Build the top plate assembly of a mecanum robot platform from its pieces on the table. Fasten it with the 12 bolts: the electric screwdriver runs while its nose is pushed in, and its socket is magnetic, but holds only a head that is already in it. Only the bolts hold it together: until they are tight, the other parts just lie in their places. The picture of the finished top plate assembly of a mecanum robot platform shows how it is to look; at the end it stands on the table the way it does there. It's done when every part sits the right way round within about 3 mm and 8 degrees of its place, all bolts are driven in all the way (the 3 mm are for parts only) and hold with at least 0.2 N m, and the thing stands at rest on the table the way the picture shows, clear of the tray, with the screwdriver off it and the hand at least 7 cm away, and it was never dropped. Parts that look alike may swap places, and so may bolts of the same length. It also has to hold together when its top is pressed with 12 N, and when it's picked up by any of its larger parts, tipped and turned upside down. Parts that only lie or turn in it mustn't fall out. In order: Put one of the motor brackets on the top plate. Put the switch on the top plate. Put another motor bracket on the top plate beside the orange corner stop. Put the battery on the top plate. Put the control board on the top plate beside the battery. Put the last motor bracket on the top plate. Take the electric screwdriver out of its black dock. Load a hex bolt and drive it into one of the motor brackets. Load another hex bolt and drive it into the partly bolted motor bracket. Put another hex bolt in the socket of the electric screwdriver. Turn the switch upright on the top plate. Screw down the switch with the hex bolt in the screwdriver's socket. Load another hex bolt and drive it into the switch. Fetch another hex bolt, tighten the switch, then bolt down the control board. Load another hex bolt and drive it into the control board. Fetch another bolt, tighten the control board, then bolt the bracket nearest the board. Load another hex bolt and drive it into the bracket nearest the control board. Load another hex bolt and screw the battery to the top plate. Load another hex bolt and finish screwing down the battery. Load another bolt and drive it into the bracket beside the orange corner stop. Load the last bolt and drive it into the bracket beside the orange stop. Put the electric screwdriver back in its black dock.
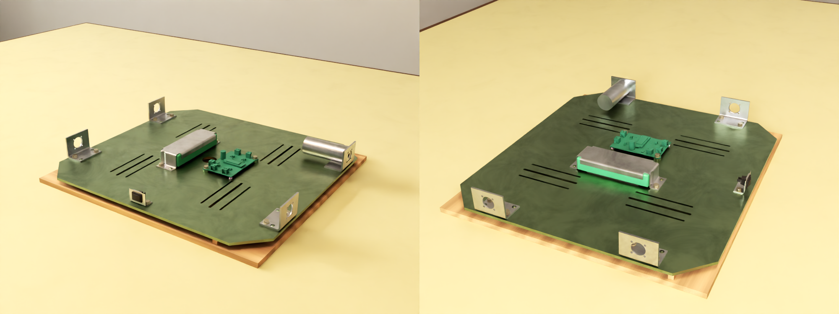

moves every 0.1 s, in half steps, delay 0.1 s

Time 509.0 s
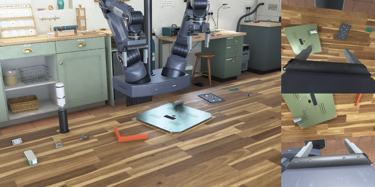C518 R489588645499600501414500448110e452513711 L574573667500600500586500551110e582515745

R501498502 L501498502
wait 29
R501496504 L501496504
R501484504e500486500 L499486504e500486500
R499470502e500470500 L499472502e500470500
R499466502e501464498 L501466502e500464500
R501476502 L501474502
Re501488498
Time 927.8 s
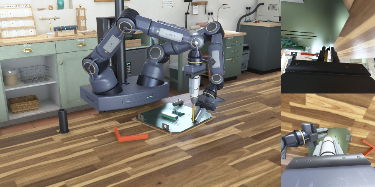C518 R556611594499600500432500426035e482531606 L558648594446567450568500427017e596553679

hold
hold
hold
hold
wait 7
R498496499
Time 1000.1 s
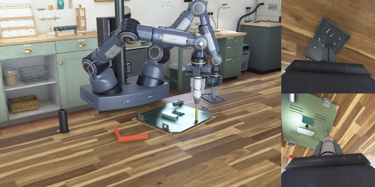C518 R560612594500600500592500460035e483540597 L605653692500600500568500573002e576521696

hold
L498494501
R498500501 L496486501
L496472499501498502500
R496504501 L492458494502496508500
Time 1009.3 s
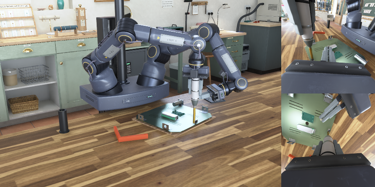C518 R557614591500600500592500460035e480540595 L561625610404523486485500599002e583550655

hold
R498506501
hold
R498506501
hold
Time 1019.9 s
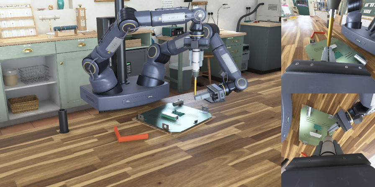C518 R560584610501600500592499460035e481529607 L561625610404523486485500599002e583550655

R496500501500502500500
R496498501500514500500
R496498501500528500500
R496498501500536500500
R496498501500538500500
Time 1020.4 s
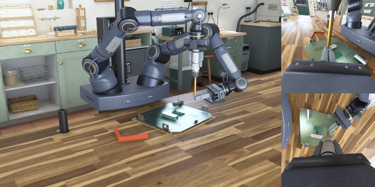C518 R560585610501600500585499447035e481529608 L561625610404524486485500599002e583550655

R496498501500538500500
R498496501500536500500
R498496501501538502500
R496496499500538500500
R496496499500538500500
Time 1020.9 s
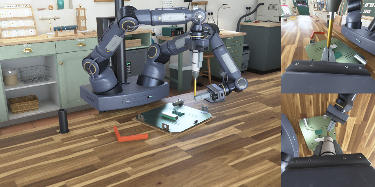C518 R560585610500600500560500420035e482528610 L561625610404523486485500599001e583550655

R496496501500538500500
R497496503498538501500
R496496501498538501500
R496496501500538500500
R496496501500538500500
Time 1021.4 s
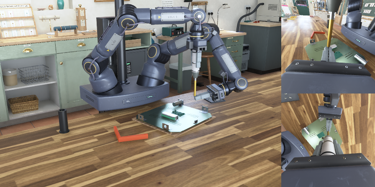C518 R560585611500600500528500404035e481526612 L561625610404523486485500599001e583550655

R496496501500538500500
R496496501500536500500
R496496501500538500500
R496496501500538500500e504502499
R496496501501538502500
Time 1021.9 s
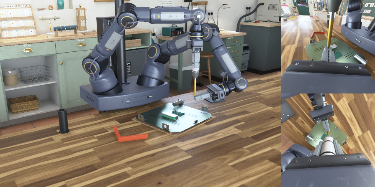C518 R560585611500600500491500400035e481525614 L561625610404523486485500599001e583550655

R496498501501538502500
R496498501500536500500
R496496501500538500500
R496496501500536500500
R497496503500538500500
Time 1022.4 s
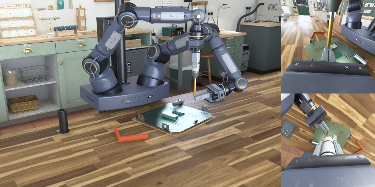C518 R560585611500600500456500410035e481524615 L561625610404523486485500599001e583550655

R497496503500538500500
R498496501500536500500
R498496501502524499500
R496496501502510499500
hold
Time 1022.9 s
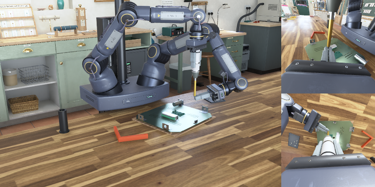C518 R560585611500600500432500426035e482523617 L561625610404523486485500599002e583550655

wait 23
L496498501500500500515
L496498501500500500508
hold
hold
hold
hold
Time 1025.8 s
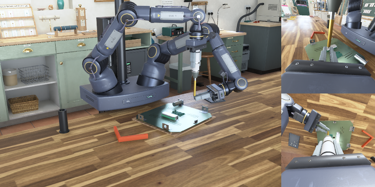C518 R560585611500600501432500426035e481523617 L560625610404523486485500599016e583550655

hold
hold
R498494501 L504500501
R498490501 L515500502
R496482501 L530502511499502496500
R494470502 L545506521495508489500
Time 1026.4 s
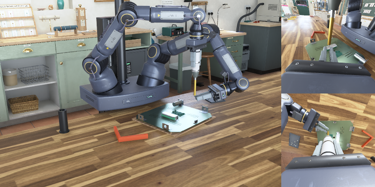C518 R560584611500600501432500426035e481523617 L563625611404524486485500599009e583551655

R491462506500494500500 L550508534491514482500
R484464517500486500500 L544506548489518476500
R474476528499482498500 L535502555488520472500
R464496536498480501500 L529502561488520472500
R459512540498478501500 L527504563488522472500
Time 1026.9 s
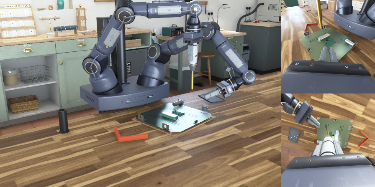C518 R556577615500600500441500420035e478520618 L576627622409542497501511599009e585549659

R459524542500478500500 L530506565488522470500
R461530539502480499500 L527508563488520472500
R462536537501478502500 L526508568488522472500
R467540533500478500500 L524508566488522472500
R469544531500480500500 L521506565488522472500
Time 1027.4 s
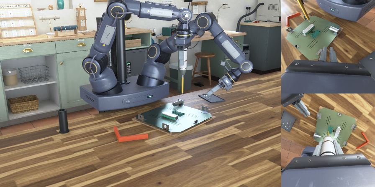C518 R546586626500600500459500409035e469515619 L584630640424565507525519595009e582538666

R472544526500480500500 L521506565488520472500e477458529
R477544523500480500500 L520508567488520470500
R484544519500482500500 L518508570488522470500
R489542511500488500500 L520508569488522472500
R493536504500494500500 L522510567488520472500
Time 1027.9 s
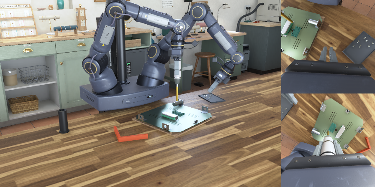C518 R541600632500600500476500403035e468515618 L590632659446584511549520585009e576526676

R494530502 L520512567488520472500
R496522501500498500500 L517514566488520472500
R496516501 L518516561488520472500
R498512499 L518518559488520472500
R498508499 L515518558488522470500
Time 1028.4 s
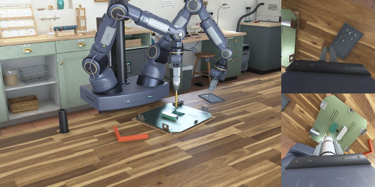C518 R540608632500600500478500402035e470517617 L596637676472596508568514572009e570518689

R498504501 L514520552488520470500
L512524544488520472500
L511530534492518477500
L506538523493512483500
L504538514495506489500
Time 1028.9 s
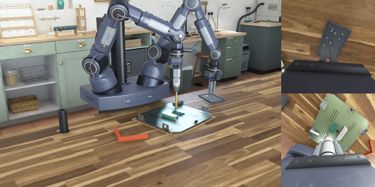C518 R541609632500600500478500402035e471517616 L600645688496600501582502557009e568515698

L500528506
L497516503
hold
hold
L498498501
hold
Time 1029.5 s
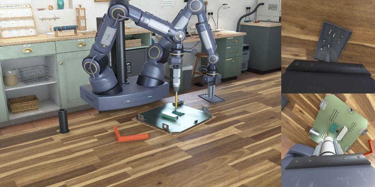C518 R541609632500600500478500402035e471517616 L600650690500600500583501556009e573518697

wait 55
Re500504492 L498494501
R497500497 L498482501
R497502495 L500474500500496500500
R495500497 L500478500500486500500
R496500499 L501486502500476500500
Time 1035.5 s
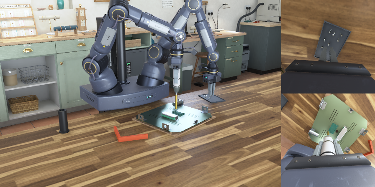C518 R540610632500600500478500402035e471518615 L601647690500600499581501558009e571516698

L501494504500470500500
R498500501 L501500504500466500500
L501502504500466500500
R496498501 L502504506500466500500
R496500501 L502506506500466500500
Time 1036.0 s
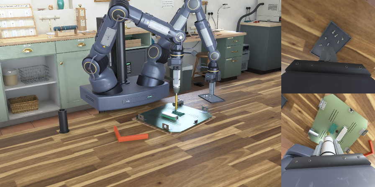C518 R540610631500600500478500402035e471518615 L601646690499600499560501580009e570516697

L501508504500466500500
L499508504500466500500
L499506502499470498500
L499506502499474498500
L498506501500482500500
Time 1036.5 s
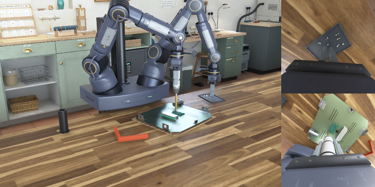C518 R540611632500600500478500402035e471518615 L602649691500600499533501594009e571518694

L498504501500490500500
L498504501500494500500
hold
hold
hold
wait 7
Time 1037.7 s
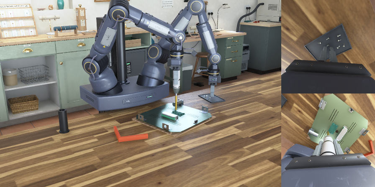C518 R540611632500600500478500402035e471518615 L602650691500600499526501597009e573519693

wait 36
R497498503 L498490501
L498480501
L496476501500508500500
R497496503 L496480499500518500500
L496486499500526500500
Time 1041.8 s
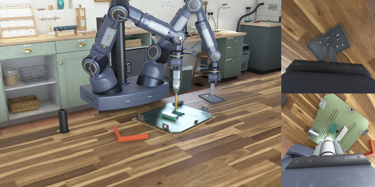C518 R540611632500600500478500402035e471518615 L602646691500600499530501595009e570517694

R496498501 L495496497500530500500
R498500501 L495502495500532500500
R498500501 L495504495499534498500
R498500501 L495506497499534498500
L495508497500534500500
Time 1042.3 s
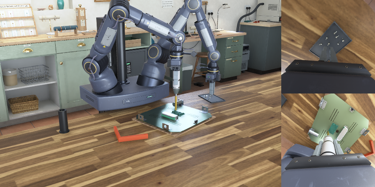C518 R540612632500600500478500402035e472518615 L601647690500600499557501582009e570516696

L497508497500532500500
L498508499500530500500
L498506499500526500500
L498504499500520500500
L498504501500512500500
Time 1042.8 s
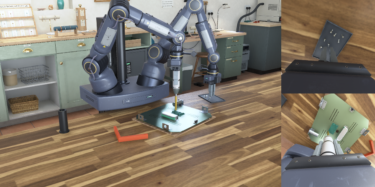C518 R540612632500600500478500402035e472518615 L601649689499600499577501563009e572518697

L498504501500508500500
L498502501
hold
hold
L496498501
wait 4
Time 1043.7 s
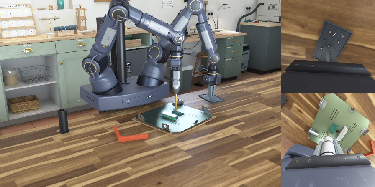C518 R540612632500600500478500402035e472518615 L601650690499600500580501559009e573518697

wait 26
L498498501499502498500
L498504501499508498500
R498496499 L498510501500514500500
R497496497 L498512501
L498508501
R498498501 L496504501
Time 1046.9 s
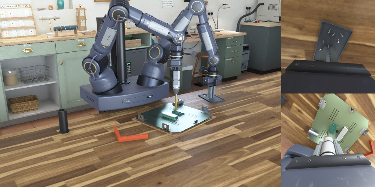C518 R540612632500600500478500402035e471518615 L601652690499600499584501554009e575520697

R497500503 L499502502
hold
L498500501
hold
L498498501500502500491
hold
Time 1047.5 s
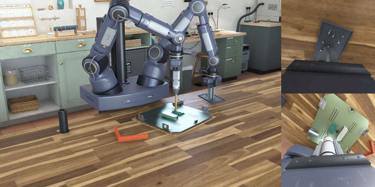C518 R540612632500600500478500402035e471518615 L601653690499600499584501554009e576520697

hold
hold
hold
hold
hold
hold
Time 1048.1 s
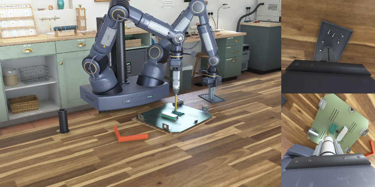C518 R540612632500600500478500402035e471518615 L601653690499600499585501553002e576520697

hold
hold
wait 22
R498500501 L498492501
L498480501
R498502501 L495468497503496503500
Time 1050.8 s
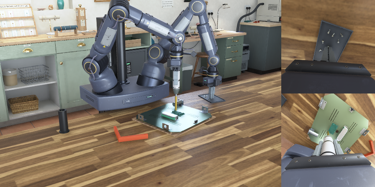C518 R540612632500600500478500402035e471518615 L601652690499600499585501553002e575520697

R498506501 L489456490505490511500
R498506501 L482454480509486518500
R498506501 L477460469511482524500
L475468461511480526500e499504465
L472474456512480528500
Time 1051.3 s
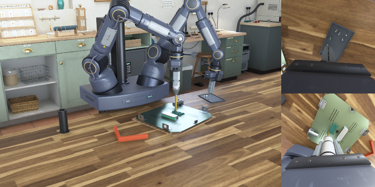C518 R540612632500600500478500402035e472518615 L597641684484599506577509564002e569516696

L469478452512480528500
L468482449512480528500
L467484447512480528500
R498504501 L467484445512480528500
L467486445512480528500
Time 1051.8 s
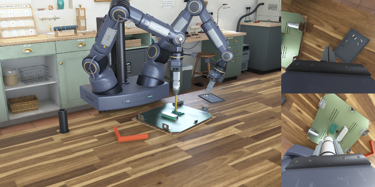C518 R540613632500600500478500402035e472518615 L589636670457590511559519579002e572520685

L469488444512480528500
L468488440512480528500
L465488437511480526500
L465490437511480526500
L464490435512480528500
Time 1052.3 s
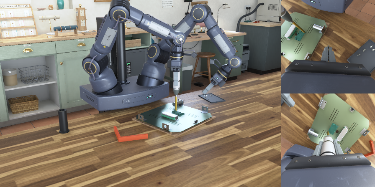C518 R540613632499600500478500402035e472518615 L580633654433574510538521590002e576527674

L465490437511480526500
L465490437511478526500
L467488436512478528500
L469488436512478528500
L471486437511480526500
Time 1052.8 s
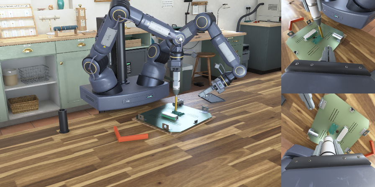C518 R540613632499600500478500402035e472518615 L571631636415553503514517598002e581538665

L470484435512480528500
L470484435512480528500
L473486439511480526500
L474488443508480523500
L475488451507484517500
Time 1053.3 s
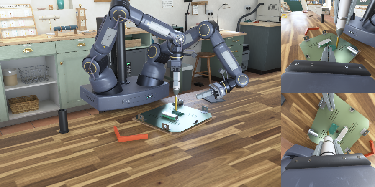C518 R540613632499600500478500402035e472518615 L564627618405530491493506600002e583547658

L480488462505490511500
L485492473503494505500
L492496484501498502500
L494496493
hold
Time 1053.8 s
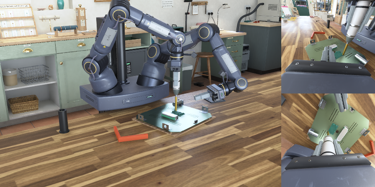C518 R540613632500600500478500402035e472518615 L560625610404523486486502599002e583551656

hold
hold
hold
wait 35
R498496501
R496488501
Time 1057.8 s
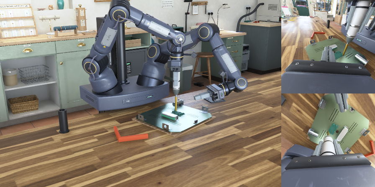C518 R540613632500600500478500402035e472518615 L560625610404523486486502599002e583550656

R496474501
R498454501
R503438497
R506426492
R514416482
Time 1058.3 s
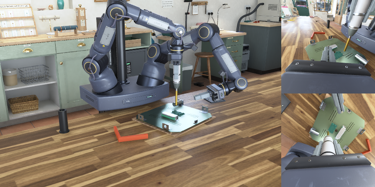C518 R541602631500600500478500402035e469516616 L560625610404523486486502599002e583550656

R524414473
R532420465
R535430460
R543434451
R550440445
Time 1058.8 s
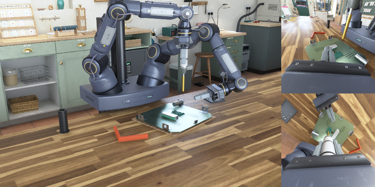C518 R549581622499600500478500402035e470516617 L560625610404523486486502599002e583550656

R546468448
R542500454
R527522470
R510530489
R498526499
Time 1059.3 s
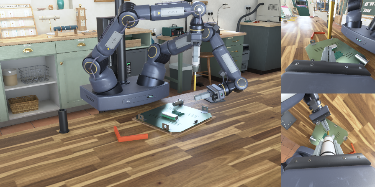C518 R560579610499600500478500402035e482524615 L560625610404523486486502599002e583550656

R496518501
hold
R497500503 L498498501
hold
R496496501 L498498501
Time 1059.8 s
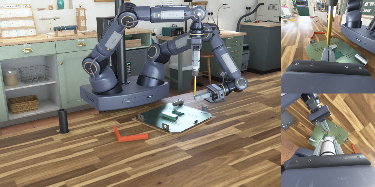C518 R560583610500600500478500402035e481524615 L560625610404523486486502599002e583550656

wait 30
R498498501
R499502502
R497504503
hold
R496498501
